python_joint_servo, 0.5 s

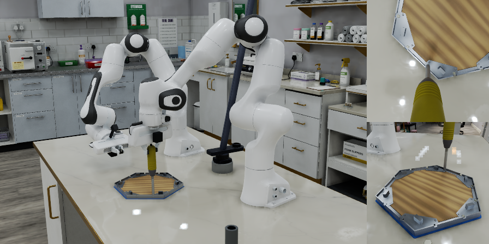R joints -36 28 30 141 62 69 19, 430 -213 106, -20 95 -25, 98 21 0, 2. L joints -23 -16 56 151 24 39 -60, 421 137 203, 1 -4 -100, -96 -28 0, 34. Camera 1062 1658 707, -45 -86 -23, -89 46 -2
right.servo_j([-0.632, 0.485, 0.532, 2.468, 1.074, 1.200, 0.337])
right.gripper.move(0.002)
left.servo_j([-0.396, -0.282, 0.979, 2.631, 0.422, 0.684, -1.046])
left.gripper.move(0.034)

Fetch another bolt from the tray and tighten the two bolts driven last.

right.gripper.move(0.000)
left.servo_j([-0.410, -0.278, 0.995, 2.632, 0.424, 0.677, -1.047])
left.gripper.move(0.027)
